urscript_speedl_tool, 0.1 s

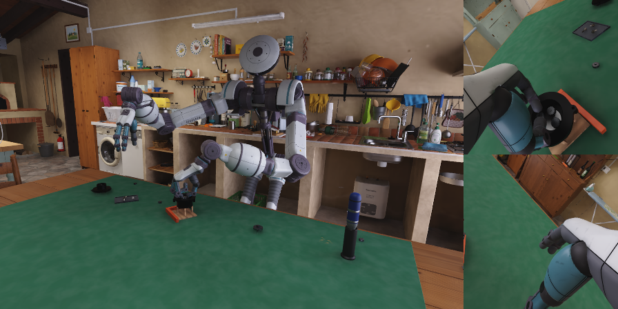R -473 224 1218, -1 100 0, -7 0 -100, 116, tips 21 -10 153, 34 126 154, 9 127 154. L -202 448 1139, 0 100 0, 95 0 31, 3, tips 25 -41 133, 27 -73 135, 8 -56 78. Base. Camera 531, 1 21 98, 100 -2 0

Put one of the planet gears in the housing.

speedl(in_tool([0.000, 0.000, 0.000, 0.00, 0.00, 0.00]), a=5) # right
rq_move(6) # right
set_thumb([0.000, 0.000, 0.000]) # right
set_index([0.000, 0.000, 0.000]) # right
set_middle([0.000, 0.000, 0.000]) # right
speedl(in_tool([0.000, 0.000, 0.004, 0.00, 0.00, 0.00]), a=5) # left
rq_move(254) # left
set_thumb([0.000, 0.000, 0.000]) # left
set_index([0.000, 0.000, 0.000]) # left
set_middle([0.000, 0.000, 0.000]) # left
set_base([0.000, 0.000, 0.00])
